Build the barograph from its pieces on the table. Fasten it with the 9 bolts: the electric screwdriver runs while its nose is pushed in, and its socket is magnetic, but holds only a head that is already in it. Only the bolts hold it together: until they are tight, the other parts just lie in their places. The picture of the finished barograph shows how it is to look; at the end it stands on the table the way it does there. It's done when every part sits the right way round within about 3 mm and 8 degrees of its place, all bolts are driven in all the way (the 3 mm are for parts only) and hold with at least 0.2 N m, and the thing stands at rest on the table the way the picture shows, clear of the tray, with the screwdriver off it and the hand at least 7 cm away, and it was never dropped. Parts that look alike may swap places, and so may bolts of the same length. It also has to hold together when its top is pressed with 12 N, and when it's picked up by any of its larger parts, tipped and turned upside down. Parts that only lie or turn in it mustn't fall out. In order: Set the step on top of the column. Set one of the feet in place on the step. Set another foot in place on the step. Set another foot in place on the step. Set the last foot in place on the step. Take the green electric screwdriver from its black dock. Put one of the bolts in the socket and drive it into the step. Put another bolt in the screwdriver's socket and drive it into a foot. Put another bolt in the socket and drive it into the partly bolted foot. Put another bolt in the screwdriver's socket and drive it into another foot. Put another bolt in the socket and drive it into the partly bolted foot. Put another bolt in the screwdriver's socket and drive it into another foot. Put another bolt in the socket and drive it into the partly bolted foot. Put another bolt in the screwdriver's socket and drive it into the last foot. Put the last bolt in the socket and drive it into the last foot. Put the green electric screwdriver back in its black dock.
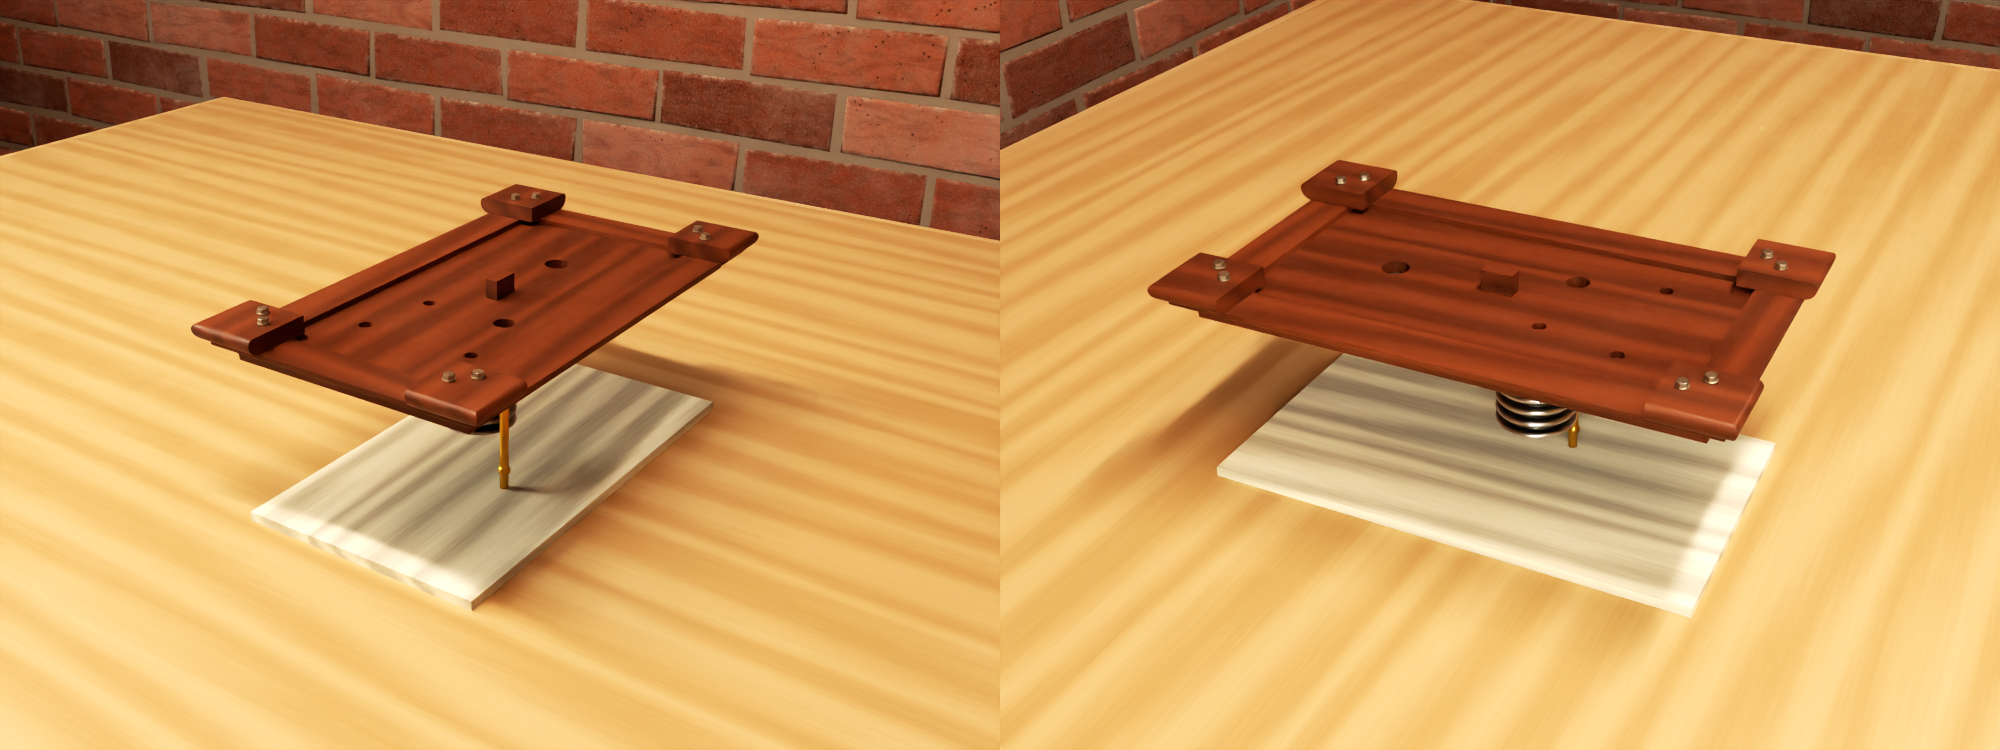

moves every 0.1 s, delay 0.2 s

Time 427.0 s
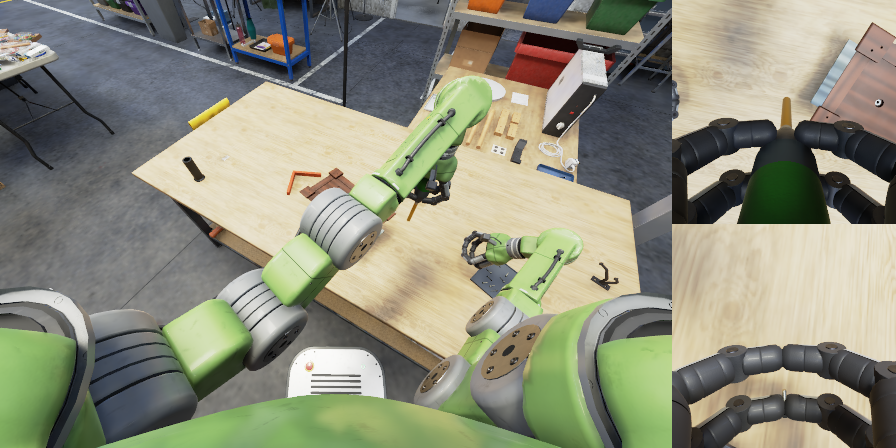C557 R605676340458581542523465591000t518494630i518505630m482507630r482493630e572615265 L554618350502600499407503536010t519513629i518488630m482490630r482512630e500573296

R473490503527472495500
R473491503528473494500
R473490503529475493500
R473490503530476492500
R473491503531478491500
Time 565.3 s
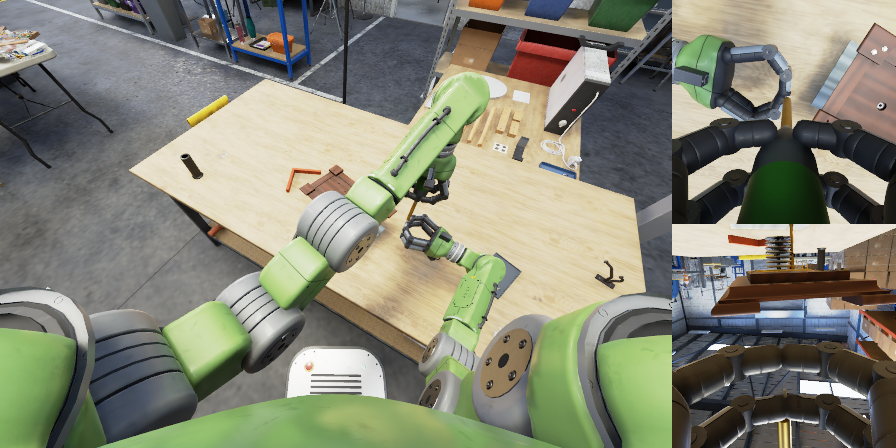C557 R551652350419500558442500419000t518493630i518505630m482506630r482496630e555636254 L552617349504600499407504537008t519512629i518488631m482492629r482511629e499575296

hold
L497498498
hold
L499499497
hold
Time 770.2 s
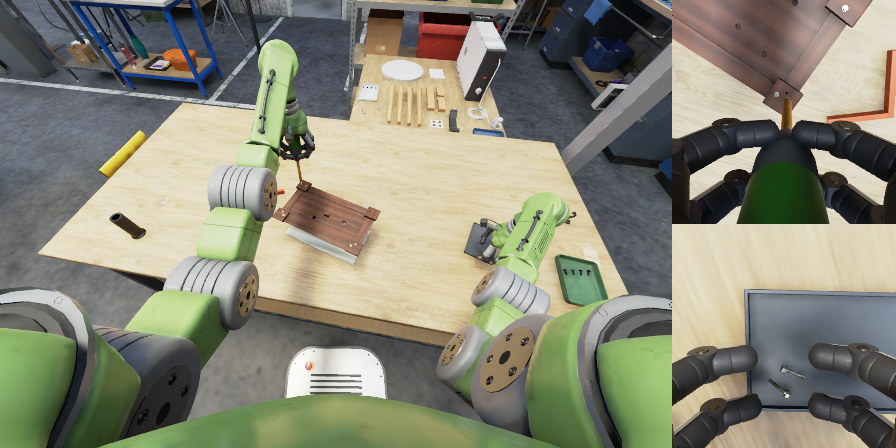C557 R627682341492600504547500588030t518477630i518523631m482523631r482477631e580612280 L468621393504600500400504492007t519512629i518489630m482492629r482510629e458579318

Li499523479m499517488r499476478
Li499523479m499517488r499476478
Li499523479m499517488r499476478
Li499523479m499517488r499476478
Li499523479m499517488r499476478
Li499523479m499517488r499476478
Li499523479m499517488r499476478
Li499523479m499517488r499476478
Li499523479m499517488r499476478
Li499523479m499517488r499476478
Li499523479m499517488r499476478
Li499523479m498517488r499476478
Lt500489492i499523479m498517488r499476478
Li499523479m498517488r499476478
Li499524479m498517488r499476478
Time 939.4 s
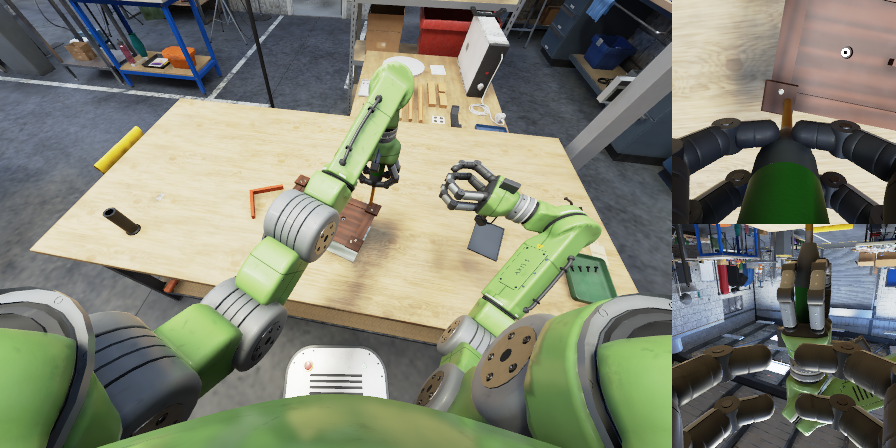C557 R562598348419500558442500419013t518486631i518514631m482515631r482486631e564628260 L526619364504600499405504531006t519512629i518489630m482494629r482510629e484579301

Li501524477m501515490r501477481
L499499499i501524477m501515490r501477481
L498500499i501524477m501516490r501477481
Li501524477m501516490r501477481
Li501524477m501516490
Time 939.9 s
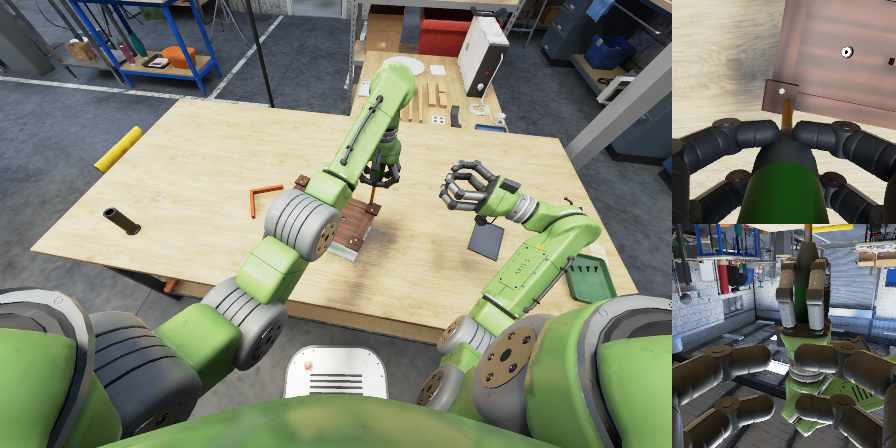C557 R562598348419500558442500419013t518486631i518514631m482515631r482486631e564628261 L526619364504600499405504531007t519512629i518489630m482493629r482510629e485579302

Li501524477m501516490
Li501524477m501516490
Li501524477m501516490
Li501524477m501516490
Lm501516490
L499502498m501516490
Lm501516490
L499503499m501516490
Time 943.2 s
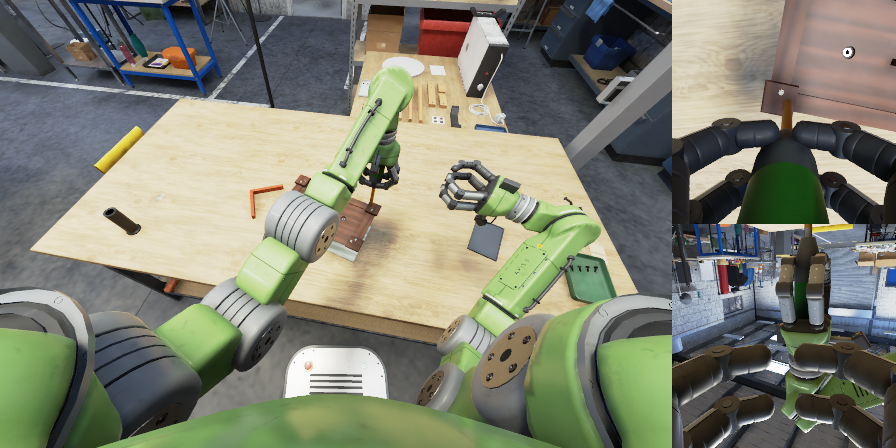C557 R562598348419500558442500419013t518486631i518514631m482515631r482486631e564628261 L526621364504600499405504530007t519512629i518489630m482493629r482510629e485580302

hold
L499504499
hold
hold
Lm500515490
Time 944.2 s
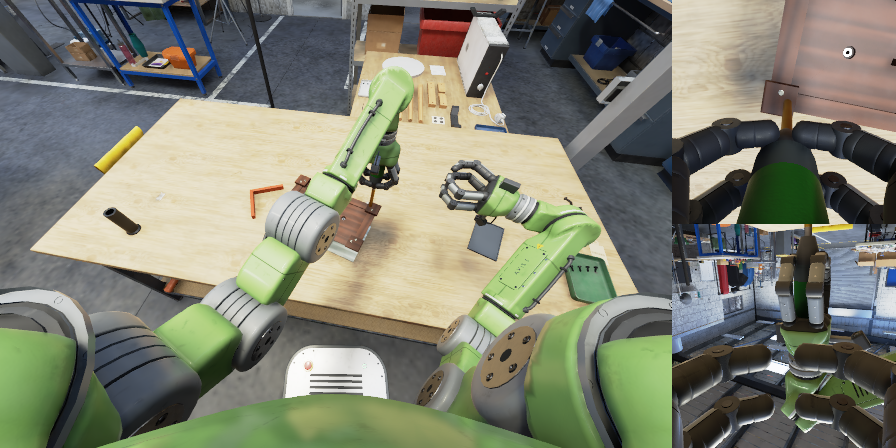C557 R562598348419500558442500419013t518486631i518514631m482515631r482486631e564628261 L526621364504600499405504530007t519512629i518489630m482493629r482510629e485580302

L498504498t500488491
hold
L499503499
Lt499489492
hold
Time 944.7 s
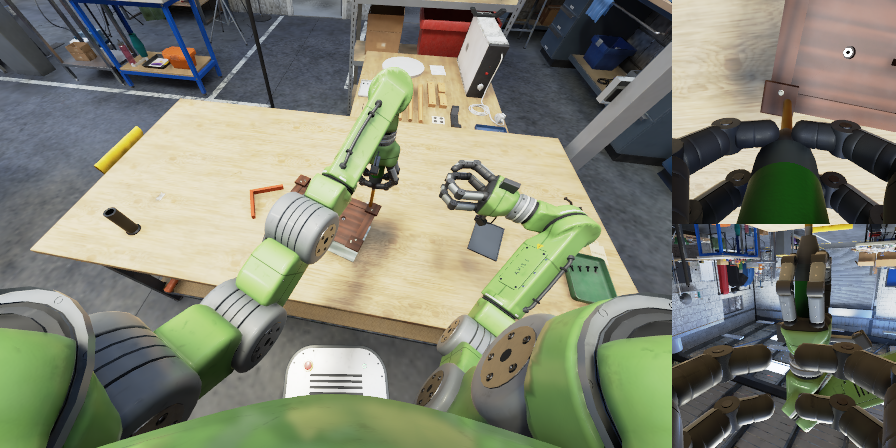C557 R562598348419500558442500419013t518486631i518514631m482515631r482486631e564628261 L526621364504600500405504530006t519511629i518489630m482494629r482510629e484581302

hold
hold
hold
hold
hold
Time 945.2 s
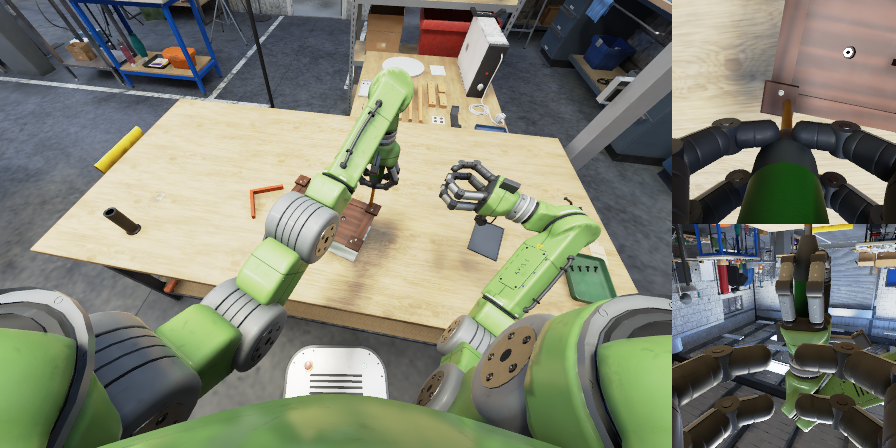C557 R562598348419500558442500419013t518486631i518514631m482515631r482486631e564628261 L526621364504600499405504530007t519512629i518489630m482493629r482510629e485581302

L499503499
hold
hold
hold
hold
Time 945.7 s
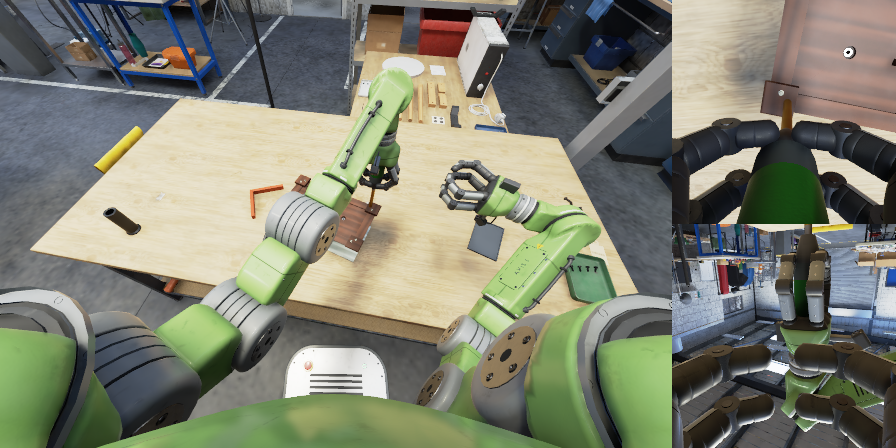C557 R562598348419500558442500419013t518486631i518514631m482515631r482486631e564628261 L526621364504600499405504530007t519512629i518489630m482493629r482510629e485581302

hold
hold
L499503498
hold
hold
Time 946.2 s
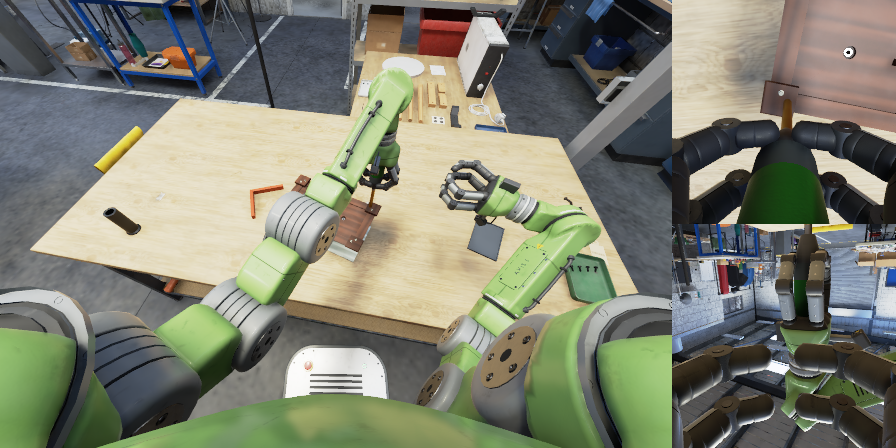C557 R562598348419500558442500419013t518486631i518514631m482515631r482486631e564628261 L526622364504600499405504530007t519512629i518489630m482493629r482510629e485581302

hold
hold
hold
L499503499
hold
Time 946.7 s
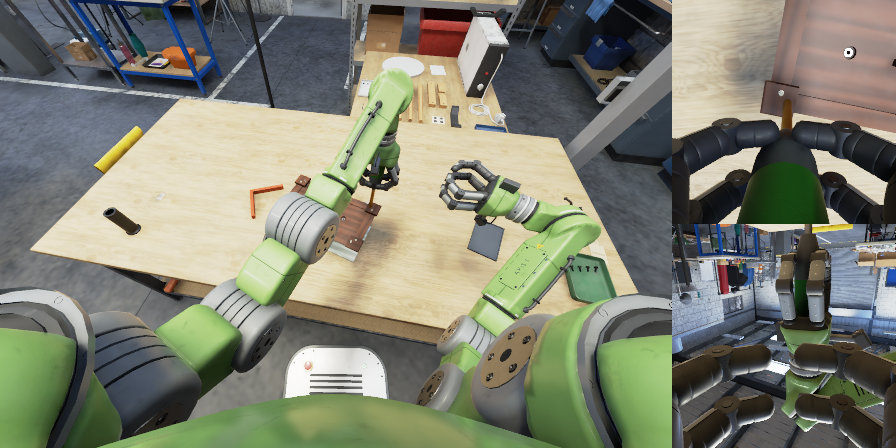C557 R562598348419500558442500419013t518486631i518514631m482515631r482486631e564628261 L526622364504600500405504530007t519512629i518489630m482493629r482510629e485581302

hold
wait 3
L499501499500499500500
L499490499500497500500
L499478498500495500500
L499474498
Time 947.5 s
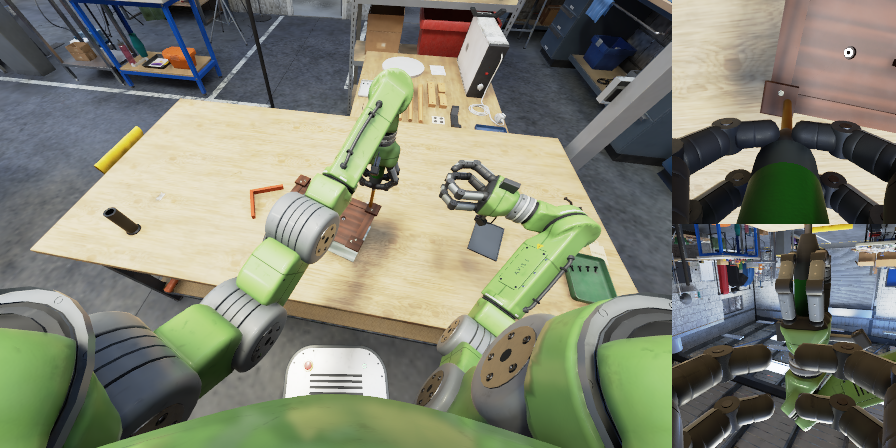C557 R562598348419500558442500419013t518486631i518514631m482515631r482486631e564628261 L526620364504600499404504528007t519512629i518489630m482493629r482510629e485579302

L499476498
R499499498 L499484498
L499491499t500488491
hold
hold
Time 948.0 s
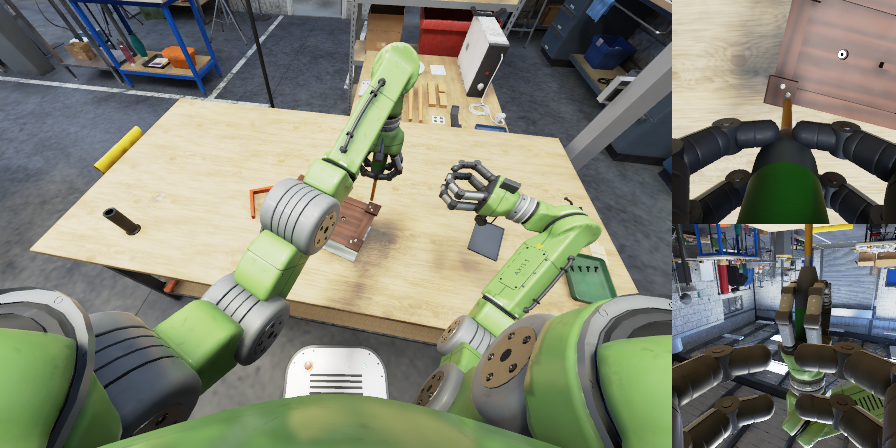C557 R562598348419500558442500419013t518486631i518514631m482515631r482486631e564628261 L526611364504600499403504525007t519512629i518489630m482494629r482510629e485572302

hold
Lt499489492
hold
hold
hold
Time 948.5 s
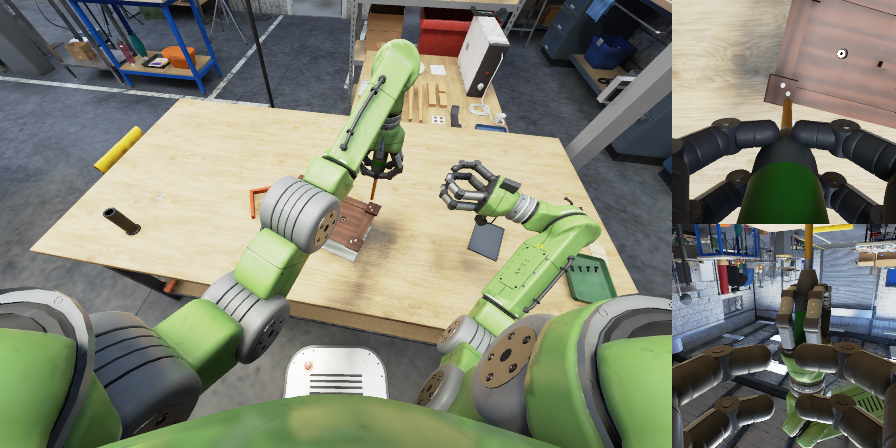C557 R562598348419500558442500419013t518486631i518514631m482515631r482486631e564628260 L526611364504600499403504525006t519512629i518489630m482494629r482510629e485572302

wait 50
R499497498 L498495498
R499490498e501491501 L498489498
R499482499e500482501 L499482499
R499476499e500476501 L499475499
R498473498e500473501 L499472498
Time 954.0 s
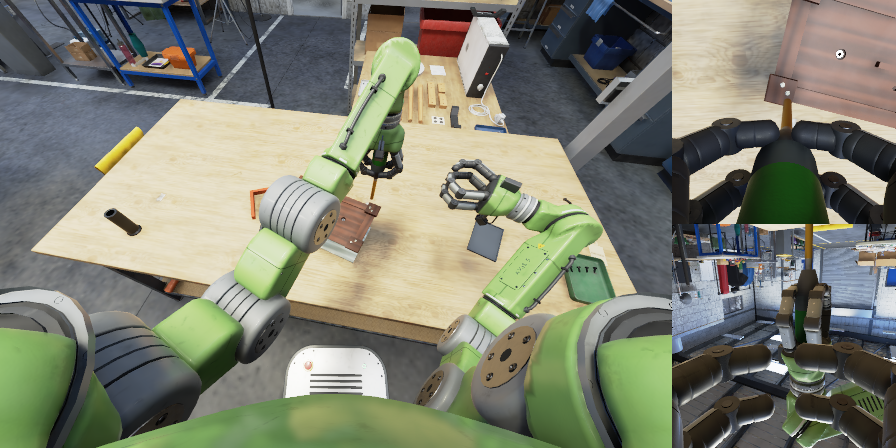C557 R562598348419500558442500419013t518486631i518514631m482515631r482486631e564629260 L526611364504600499403504525007t519512629i518489630m482494629r482510629e485573301

R498470498e500470501 L499469498
R499470499e501470501 L498469498
R499473499e501473501 L498472498
R499478499e501479501 L499478499
R499485499 L499484499
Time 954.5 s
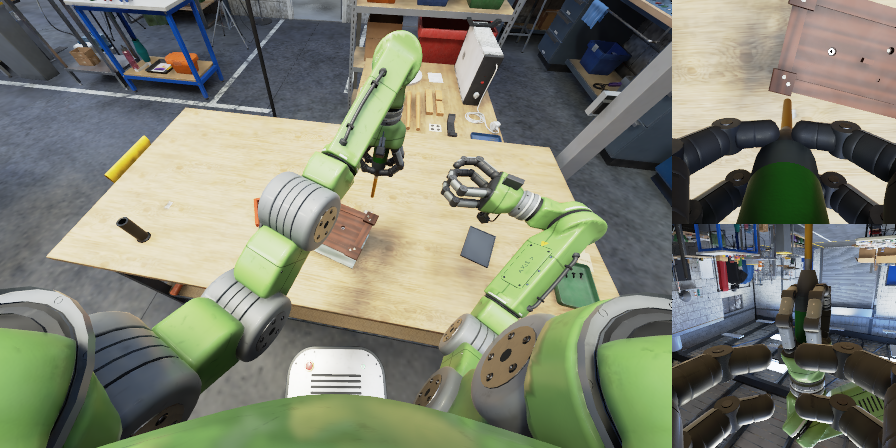C557 R562595348418500558442500418013t518486631i518514631m482515631r482486631e564626261 L526608364504600499403504526007t519512629i518489630m482494629r482510629e485571302

R499493499e500493501
hold
hold
L498498498r500478483
hold
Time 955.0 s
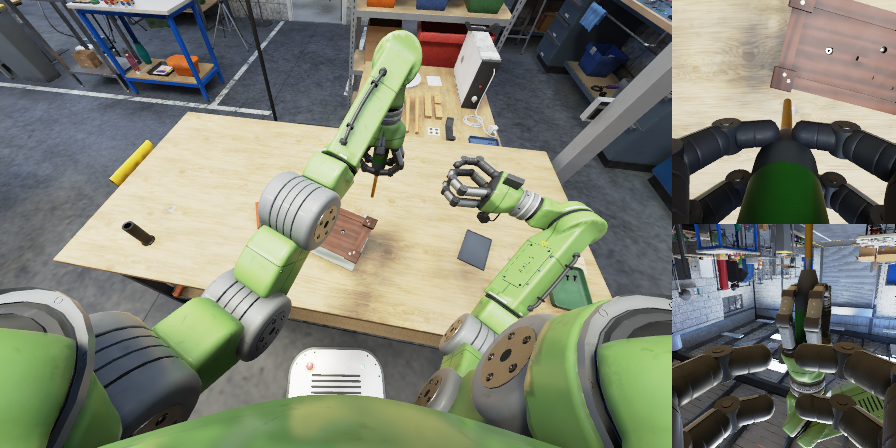C557 R562596348419500558442500419013t518486631i518514631m482515631r482486631e564625260 L526608364504600499403504525007t519512629i518489630m482494629r482510629e485570302

L499497498i500524476
B500502500
B500508500
B500517500
B501527500
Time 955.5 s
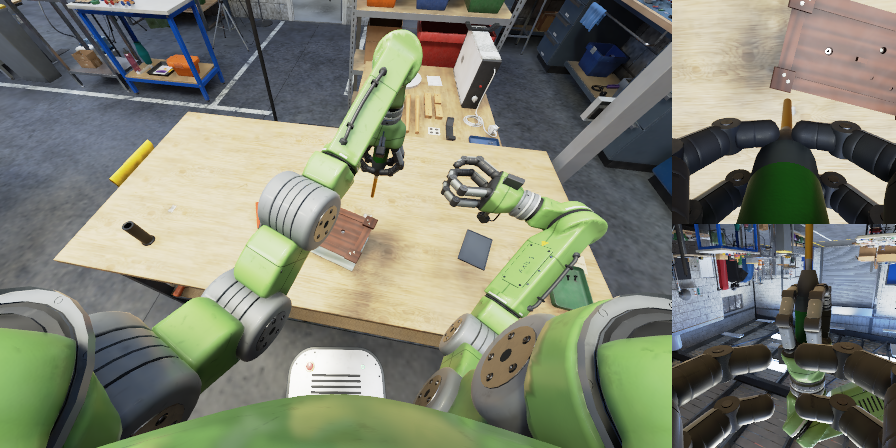C557 R562596348419500558442500419013t518486631i518514631m482515631r482486631e562625260 L525608364504600499403504526007t519512629i518489630m482494629r482510629e484569302

B501535500
B501543500
B501550500
R499499498 B501556500
B501560500
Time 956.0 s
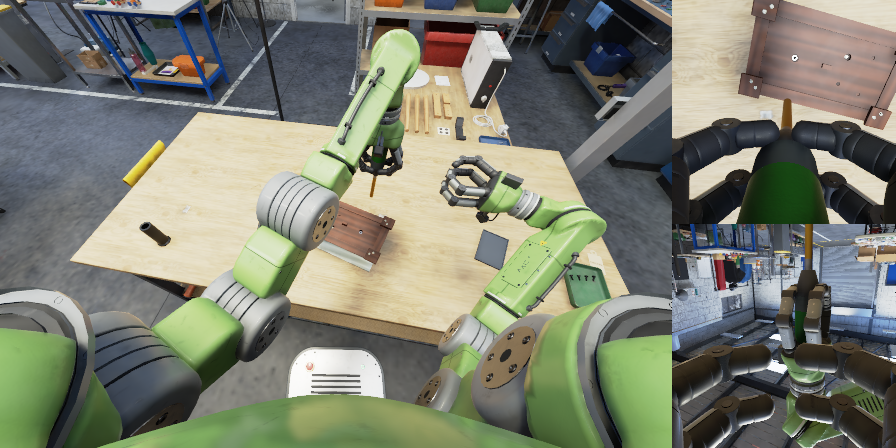C557 R562595348418500558442500418013t518486631i518514631m482515631r482486631e566625260 L525608364504600499403504525007t519512629i518489630m482494629r482510629e487569301

B501564500
B501567500
B501568500
B502568500
B502568500
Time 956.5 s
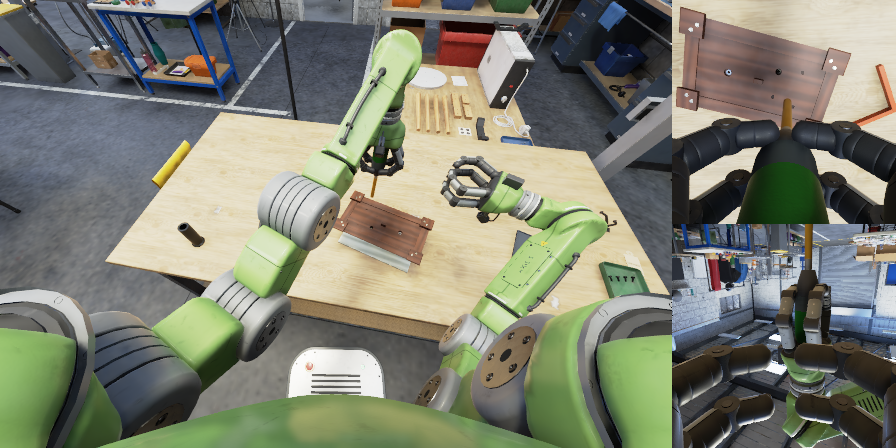C557 R562595348418500558442500418013t518486631i518514631m482515631r482486631e563625260 L526608364504600499403504525007t519512629i518489630m482494629r482510629e485569302

B501565500
B501562500
B501557500
B501551500
B501545501
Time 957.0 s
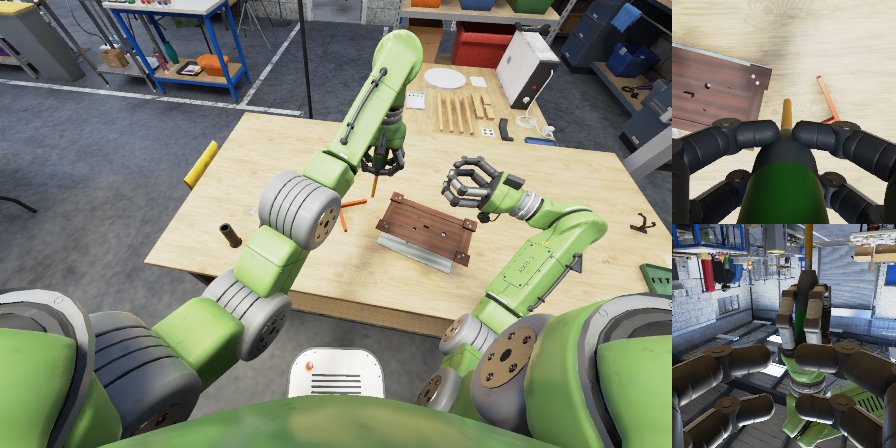C557 R563595348419500558442500419013t518486631i518514631m482515631r482486631e568625260 L526608364504600499403504526007t519512629i518489630m482494629r482510629e489569302

B501538500
B500530500
B500521500
B500511500
hold
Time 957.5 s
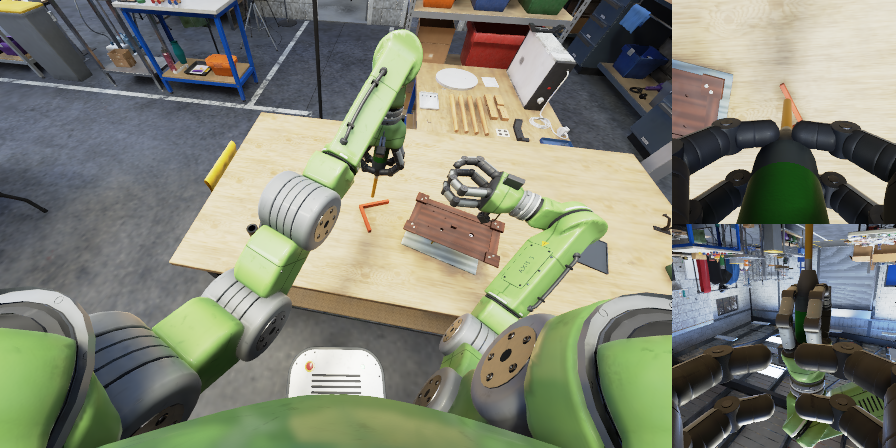C557 R563595348419501558442500419013t518486631i518514631m482515631r482486631e565625260 L526608364504600499403504526007t519512629i518489630m482494629r482510629e486569301

hold
hold
hold
hold
hold
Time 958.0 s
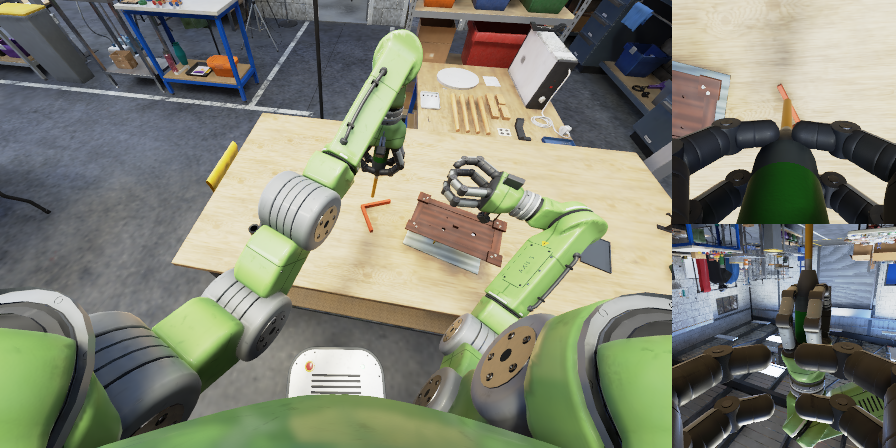C557 R562595348419500558442500419013t518486631i518514631m482515631r482486631e563625260 L526608364504600499403504526007t519512629i518489630m482494629r482510629e484569302

hold
hold
hold
hold
hold
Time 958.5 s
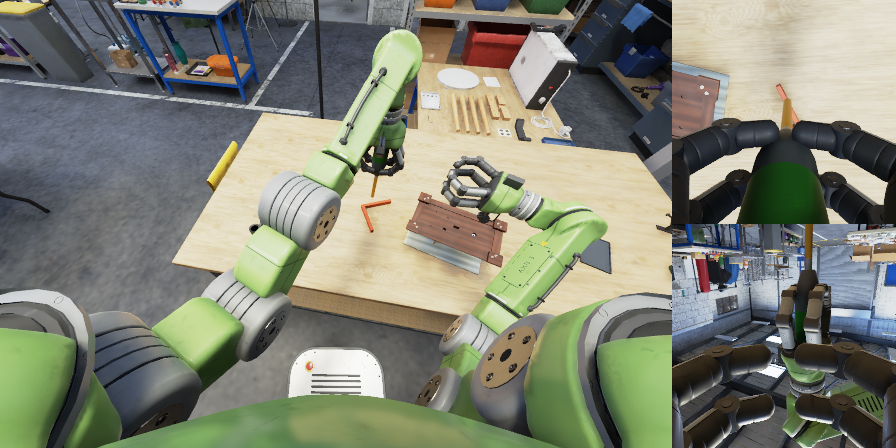C557 R562595348419500558442500419013t518486631i518514631m482515631r482486631e564625260 L526608364504600499403504526007t519512629i518489630m482494629r482510629e485569302

hold
L497498498
L496499498
L492500498500499500500
L483503497500497500500
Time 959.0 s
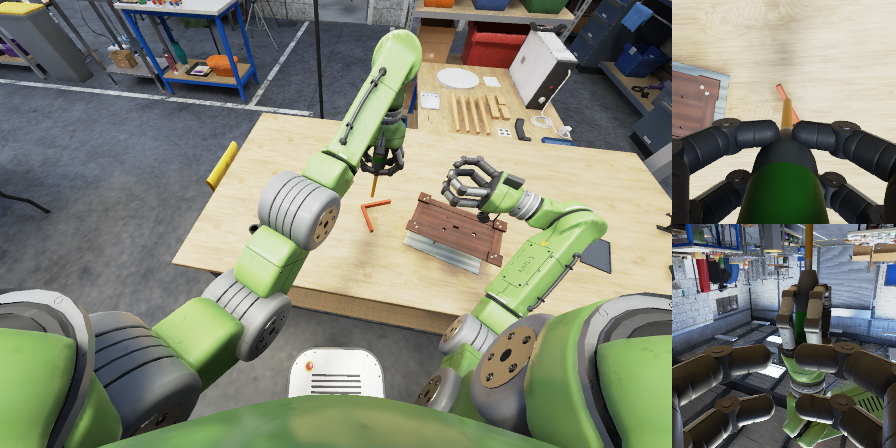C557 R562595348419500558442500419013t518486631i518514631m482515631r482486631e564625260 L525608364504600499403504525007t519512629i518489630m482494629r482510629e485570301

L473506497500496500500
L461509497500495500500t500488491
L452511496500493500500
L447513496499492500500
L446513496499492500500t499489492
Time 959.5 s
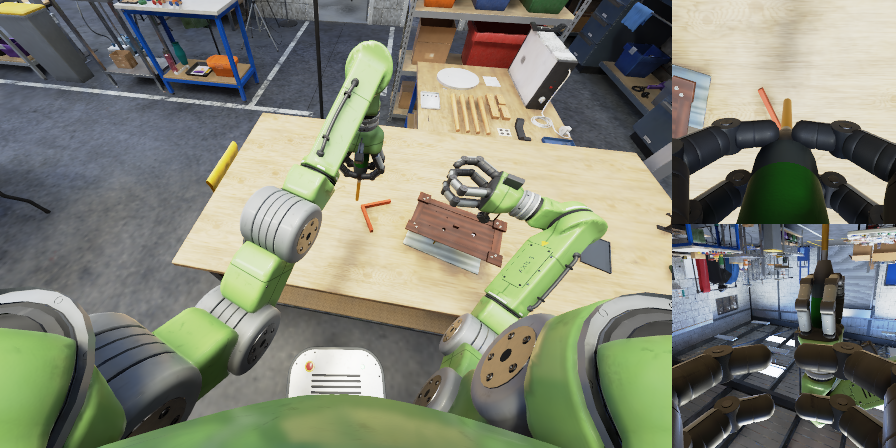C557 R562595348418500558442500418013t518486631i518514631m482515631r482486631e564625260 L509613363504600500402504517006t519511629i518489630m482494629r482510629e474575297

L446514496499492501500e475517490
Re500500501 L447515495499492501500
L447515495499492501500
L446513495500492501500
L445515495499492501500
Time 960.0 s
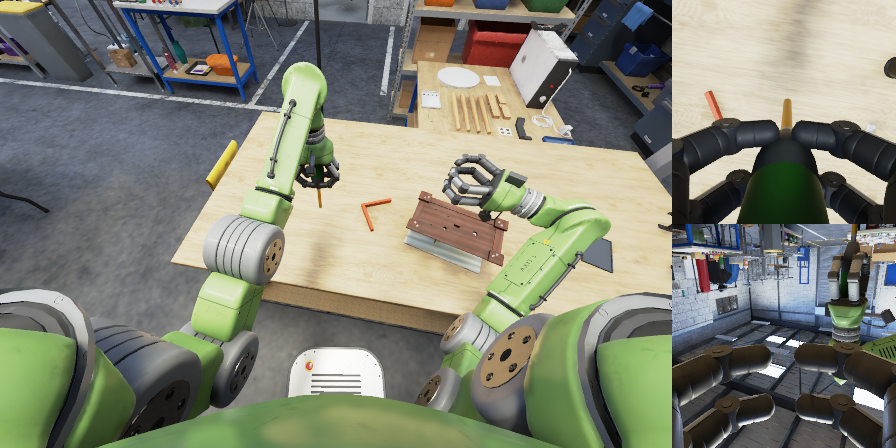C557 R562594348418500558442500418013t518486631i518514631m482515631r482486631e564624260 L477621361504600500400504500006t519512629i518489630m482494629r482509629e460583290

L445514496499492500500
L446514496500491500500
L446514495500491501500e481516496
Re500500501 L447514495500492501500
L449514495500493501500
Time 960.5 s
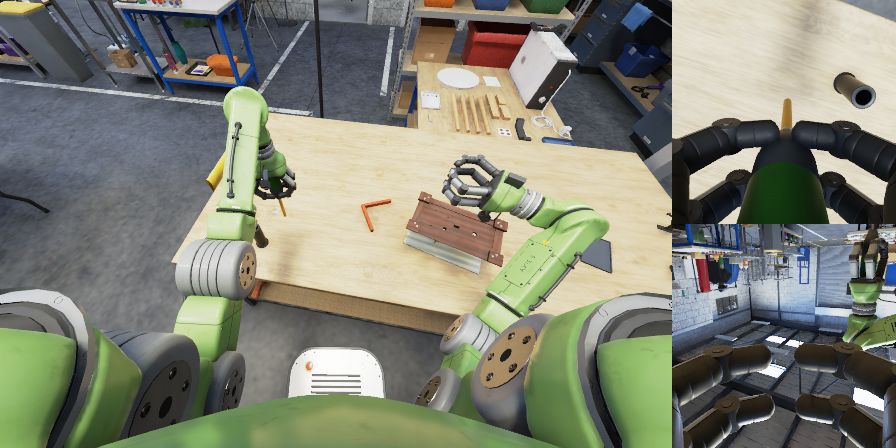C557 R563593348418500558442500418013t518486631i518514631m482515631r482486631e564623261 L448628360505600501401505484006t519512629i518489630m482494629r482509629e449589286

L455510496500493501500
L463510496500494501500
L476509498500496501500
L487512499m499515490
L495517499m499515490
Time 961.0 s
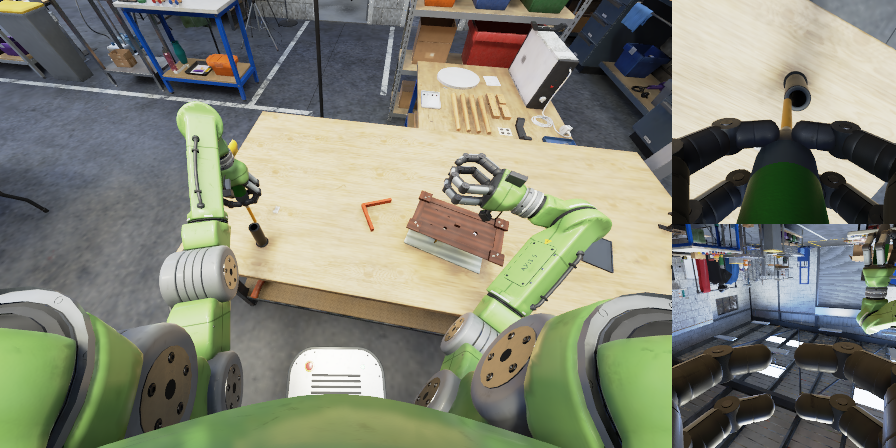C557 R563593348419500558442500419013t518486631i518514631m482515631r482486631e564623261 L429635359504600501403504474007t519512629i518489630m482494629r482509629e441595285

L499524499m499515490
L500531499m499515490
L501534499m499515490e501518497
L501534499m499515490
L500532499t500488491m499515490
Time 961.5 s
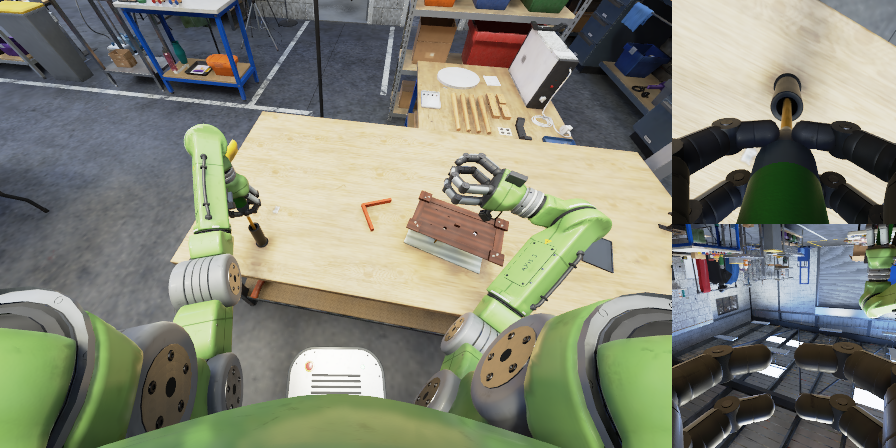C557 R563593348419500558442500419013t518486631i518514631m482515631r482486631e564623261 L427650359504600500404504474007t519512629i518489630m482494629r482509629e441604284

L500526498m499515490
L501519498m499515490r499479483
L501513499m499515490
L500511499t499489492m499514490
L500509499m499514490
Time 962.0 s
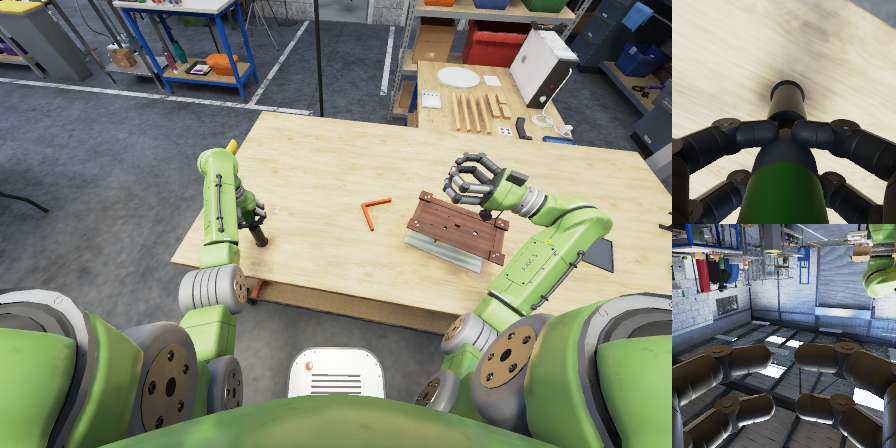C557 R563593348419500558442500419013t518486631i518514631m482515631r482486631e564623261 L427664359504600500404504474006t519511629i518489630m482494629r482509629e441611283

L500508498m499514490
L500505499m499515490
L500502499m499515490
Lm499515490
Lm499515490
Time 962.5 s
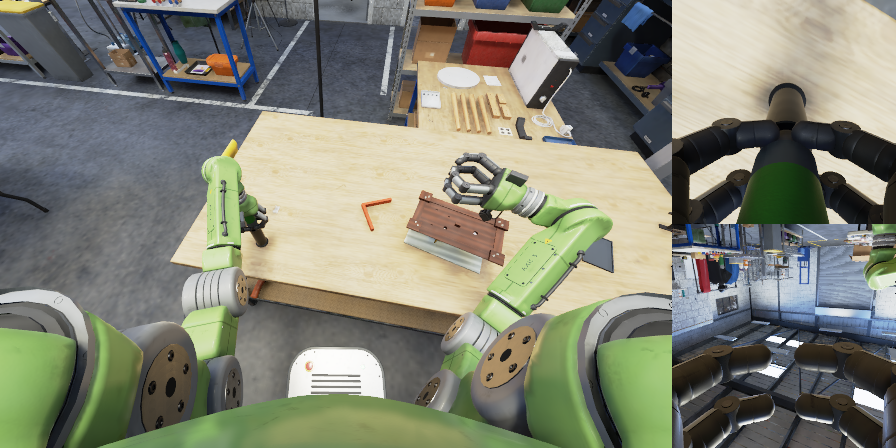C557 R563593348419500558442500419013t518486631i518514631m482515631r482486631e564623261 L427668359503600501404504474006t519512629i518489630m482494629r482509629e441613283

Lm499515490
Lm499515490
Lt500491494i500520483m499511493r500483488
Lt500497498i500508495m500504498r500493497
L500500498t500501500i500499500m500499500r500500501
Lt500502500r500501500
L501500498i500498499m500499499r500501499
Lt500502499i500498499m500498499r500502499
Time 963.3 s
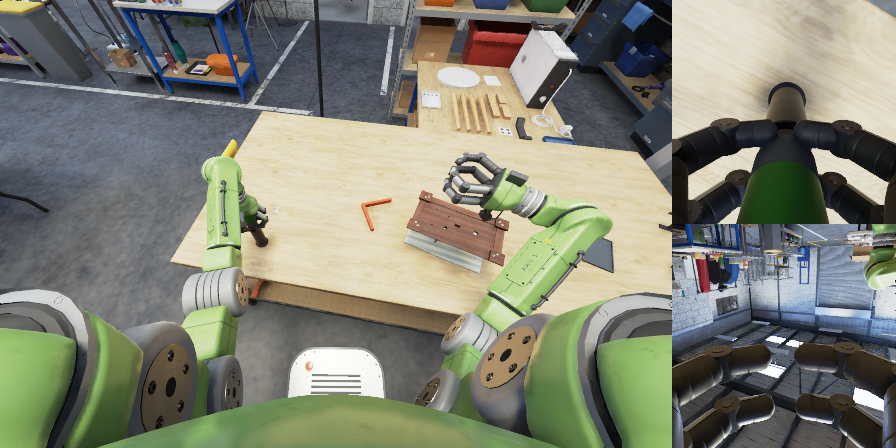C557 R563593348419500558442500419013t518486631i518514631m482515631r482486631e564623261 L427668359503600501404504474009t519513630i518488631m482493630r482510630e441613283

Lt500506500i500494500m500492500r500506500
Lt500513501i500487500m500481500r500514500
Lt500519500i500480500m500474500r500521500
Lt499515502i500483500m500473499r500523500
Lt499506500i500491500m500489500r500512500
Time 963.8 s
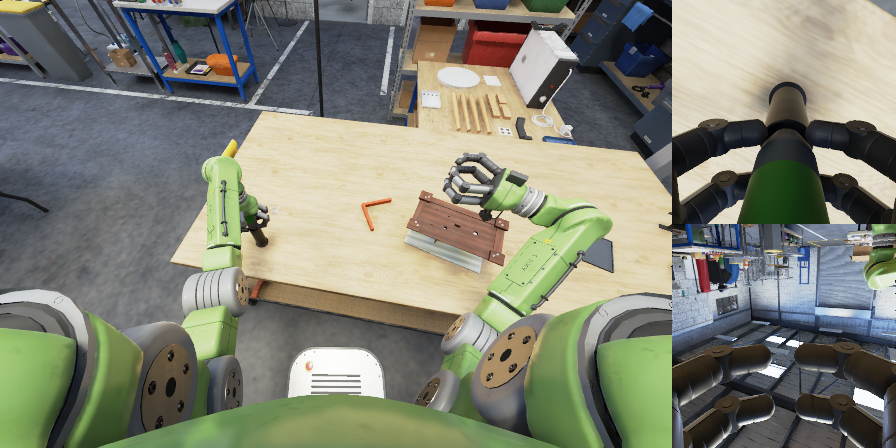C557 R563593348419500558442500419013t518486631i518514631m482515631r482486631e564623261 L427668359503600501404504474035t519527630i518476630m482476630r482523629e441613283

Lt499500501i500498500m500499501r500502501
Lt500498500m500505501r500497501
L500499499
L500496499i500501500
L499490499
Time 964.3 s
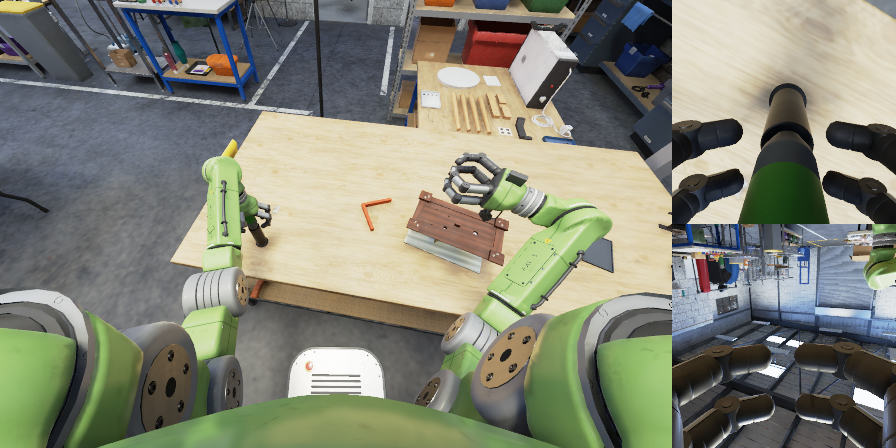C557 R563593348419500558442500419013t518486631i518514631m482515631r482486631e564623261 L427668359503600501404504474049t518532631i518467630m482467630r482533630e441613283

L499482499
L500474499
L500467499
L500463499
L500461500
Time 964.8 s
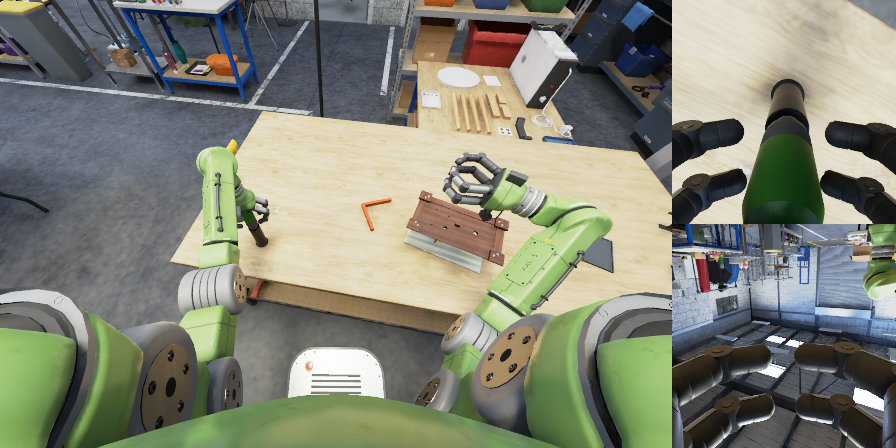C557 R563593348419500558442500419013t518486631i518514631m482515631r482486631e564623261 L427655359503600501404503474048t518532631i518468630m482468630r482532630e441607283

L500462500
L499465499
L499472499
L499479499
L500488499
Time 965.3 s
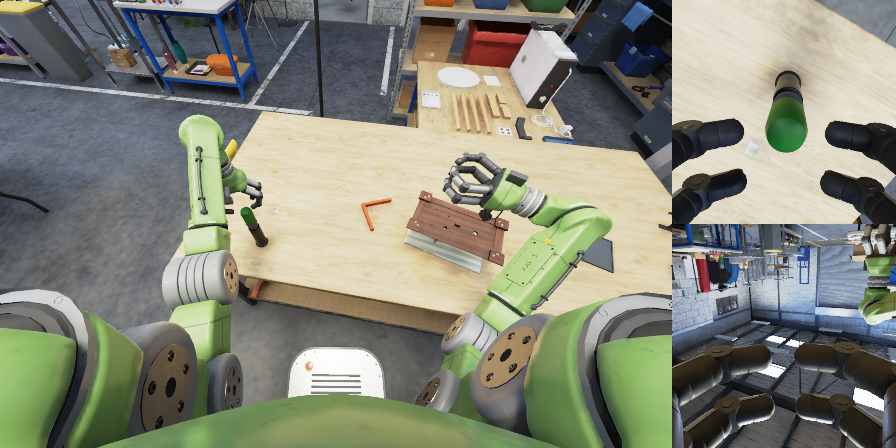C557 R563593348419500558442500419013t518486631i518514631m482515631r482486631e564623261 L427637359503600501403503474048t518532631i518468630m482468630r482532630e441596285

L500494499
hold
hold
hold
hold
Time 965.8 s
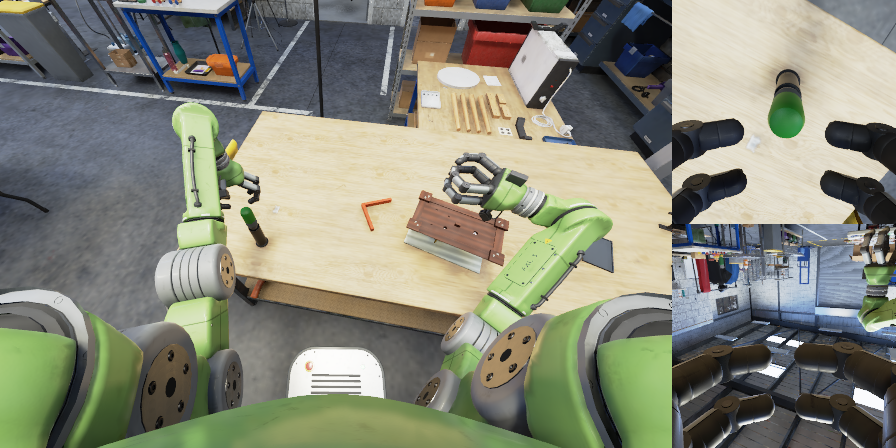C557 R563593348419500558442500419013t518486631i518514631m482515631r482486631e564623261 L427635359503600501403504474048t518532631i518468630m482468630r482532630e441593285

hold
hold
hold
hold
hold
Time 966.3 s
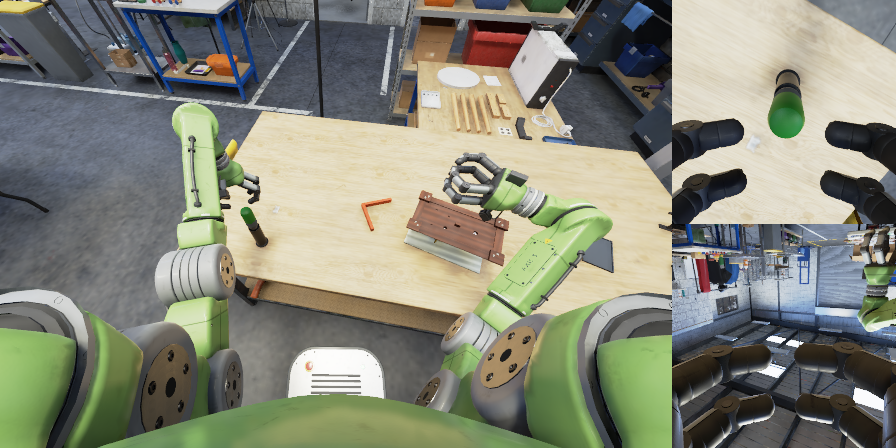C557 R563593348419500558442500419013t518486631i518514631m482515631r482486631e564623261 L427635359503600501403504474048t518532631i518468630m482468630r482532630e441593286

hold
hold
hold
hold
hold
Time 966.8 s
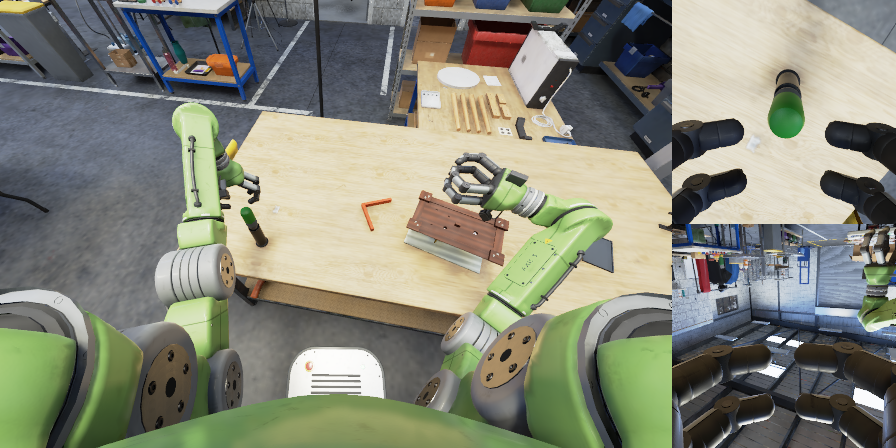C557 R563593348419500558442500419013t518486631i518514631m482515631r482486631e564623261 L427635359503600501403504474048t518532631i518468630m482468630r482532630e441593286

done
